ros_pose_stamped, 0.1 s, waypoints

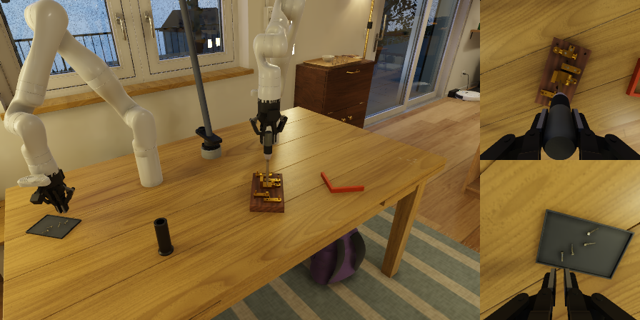R 144 -671 75, -5 4 -100, -55 -83 0, 10. L 433 6 245, 1 -2 -100, 36 93 -1, 31. Camera 1185 -617 687, -73 49 -48, 57 82 -3
right_pose: {position: {x: 0.1443, y: -0.6708, z: 0.0747}, orientation: {x: -0.957, y: 0.289, z: 0.029, w: 0.011}}
right_gripper: {position: 0.0100}
left_pose: {position: {x: 0.4326, y: 0.0060, z: 0.2451}, orientation: {x: 0.183, y: 0.983, z: -0.007, w: 0.006}}
left_gripper: {position: 0.0310}

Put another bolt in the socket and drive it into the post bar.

right_pose: {position: {x: 0.1436, y: -0.6732, z: 0.0524}, orientation: {x: -0.947, y: 0.303, z: 0.101, w: 0.024}}
left_pose: {position: {x: 0.4326, y: 0.0058, z: 0.2458}, orientation: {x: 0.189, y: 0.982, z: -0.008, w: 0.007}}
left_gripper: {position: 0.0000}
